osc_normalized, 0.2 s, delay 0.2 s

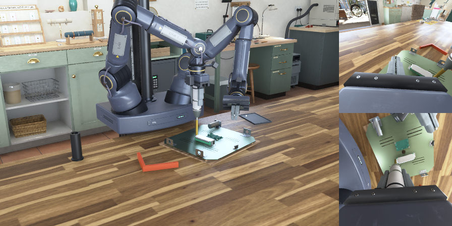R 336 39 180, 0 1 -100, 100 0 0, 35. L 444 149 123, 67 -67 -32, -71 -70 -1, 2. Base. Camera 1546 -836 614, -81 50 -31, 53 85 -2

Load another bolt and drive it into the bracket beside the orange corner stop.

[0.001, -0.001, -0.023, 0.000, 0.000, 0.000, 1.00, 0.000, 0.000, 0.000, 0.000, 0.000, 0.000, 1.00, 0.000, 0.000, 0.000]
